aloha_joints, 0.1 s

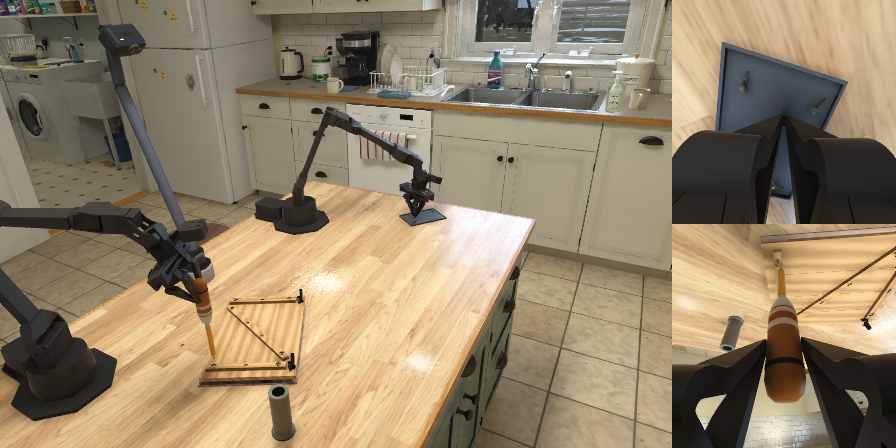R joints 32 -23 118 -1 54 2, 350 -289 226, 44 26 -86, -51 86 0, 31. L joints -30 24 98 0 58 34, 434 685 15, 0 0 -100, -90 43 0, 2. Camera 1051 -849 784, -48 76 -44, 86 51 -5
[-0.522, 0.422, 1.706, 0.004, 1.017, 0.598, 0.03, 0.564, -0.395, 2.053, -0.014, 0.949, 0.035, 0.47]

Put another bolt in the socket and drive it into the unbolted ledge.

[-0.522, 0.422, 1.706, 0.004, 1.017, 0.598, 0.02, 0.574, -0.390, 2.040, -0.018, 0.959, 0.045, 0.40]
